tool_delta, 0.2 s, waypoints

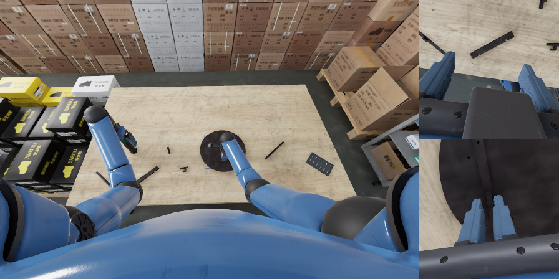R 92 928 403, 0 100 -1, -4 1 100, 17. L -426 699 379, 0 100 1, 100 0 2, 94. Base. Camera 994, 0 87 50, 100 0 0

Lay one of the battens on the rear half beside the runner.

R500501478500500500540 L500500500 B500500500
